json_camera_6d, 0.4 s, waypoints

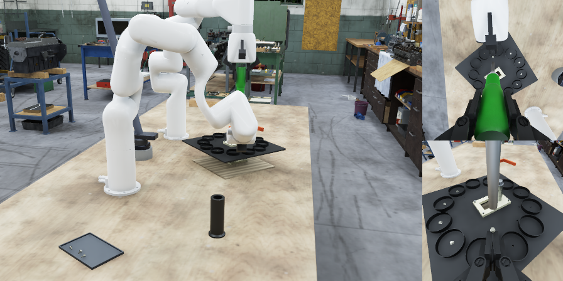R 105 3 1555, -1 19 98, 100 2 1, 2. L 110 -240 1529, -1 96 27, -100 -2 5, 34. Camera 596, 2 -96 -29
{"right": {"position": [0.105, 0.003, 1.555], "rotation": [0.017, -0.982, 0.186, 1.000, 0.019, 0.009], "gripper": 0.002}, "left": {"position": [0.110, -0.240, 1.529], "rotation": [-0.059, 0.274, -0.960, -0.998, -0.025, 0.054], "gripper": 0.034}}

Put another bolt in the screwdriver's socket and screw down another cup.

{"right": {"position": [0.106, 0.004, 1.577], "rotation": [0.018, -0.982, 0.186, 1.000, 0.019, 0.002], "gripper": 0.000}, "left": {"position": [0.110, -0.241, 1.529], "rotation": [-0.059, 0.274, -0.960, -0.998, -0.025, 0.054], "gripper": 0.000}}
